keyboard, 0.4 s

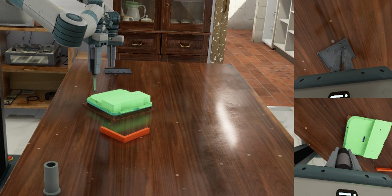R -209 502 1772, -2 100 0, 66 1 -75, 35. L -173 614 2272, 0 100 -2, -98 0 19, 9. Base. Camera 654, 1 33 94, 100 -4 0

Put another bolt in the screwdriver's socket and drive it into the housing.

R> f2 x10 L> f2
